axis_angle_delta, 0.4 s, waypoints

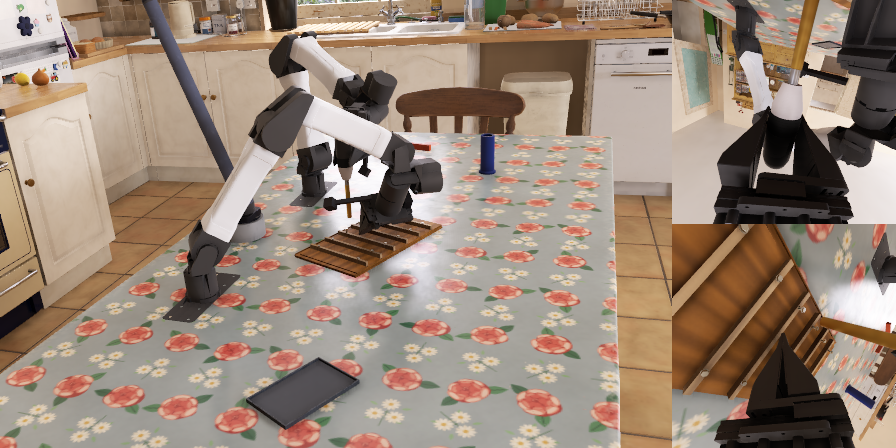R 299 0 792, -38 47 -79, -50 62 61, 0. L 260 20 947, -16 -97 -18, 99 -16 1, 36. Camera 767 -1321 1389, -34 86 -38, 94 34 -7

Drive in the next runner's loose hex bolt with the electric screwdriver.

right position: 0.0 0.0 0.0; rotation: 0.92 -0.39 0.09 0.1
left position: -0.3 -0.2 -0.7; rotation: 0.35 0.68 -0.64 0.5; gripper: 2.6
